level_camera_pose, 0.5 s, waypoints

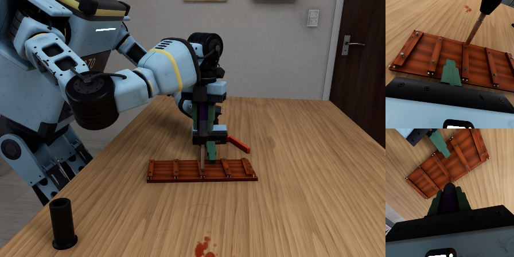R 32 276 837, 1 100 1, 95 0 -32, 30. L 64 408 912, 6 50 -86, -100 1 -7, 0. Base. Camera 431, 0 32 95, 100 -1 0
R508569459501600501595500468030 L516602478506550414400501493000 B500500500

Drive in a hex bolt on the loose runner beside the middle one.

R522566461500600501595500468000 L516606479506553415400500493000
